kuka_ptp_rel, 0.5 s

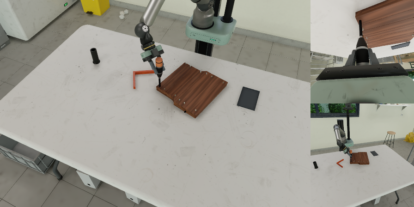R joints 28 48 27 68 25 55 -84, 738 -21 919, 34 58 -74, -86 50 0, 36. Torso joints 400. Base. Camera 1634 403 1849, -56 -29 -77, -42 91 -3

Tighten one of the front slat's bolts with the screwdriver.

PTP_REL {A1 0.01, A2 0.09, A3 0.01, A4 0.06, A5 0.00, A6 -0.12, A7 -0.09}
GRIP(26.4)
